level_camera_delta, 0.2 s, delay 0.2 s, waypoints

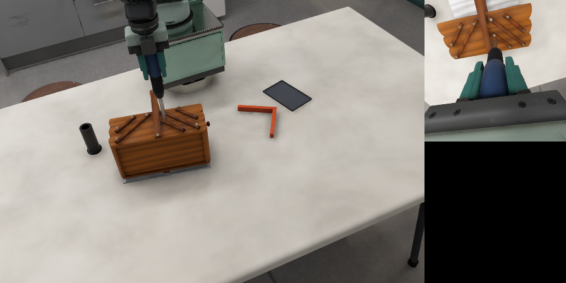R -190 582 844, 0 100 0, 99 0 17, 34. Camera 920, -5 70 71, 100 8 0

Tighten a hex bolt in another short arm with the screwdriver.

R498499508500501500467
